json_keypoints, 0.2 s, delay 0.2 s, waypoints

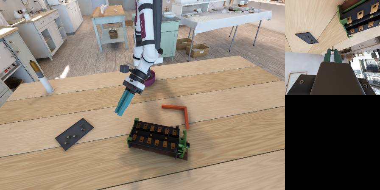R 411 -165 157, 45 -60 -66, 85 51 11, 11. Camera 762 -117 539, -74 10 -66, 17 98 -4
{"arm": {"points": [357.3, -93.1, 237.0, 397.6, -172.9, 155.5, 423.8, -157.2, 159.0]}}

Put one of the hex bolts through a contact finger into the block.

{"arm": {"points": [329.4, 5.4, 196.4, 405.6, -72.2, 144.6, 419.4, -57.3, 146.7]}}
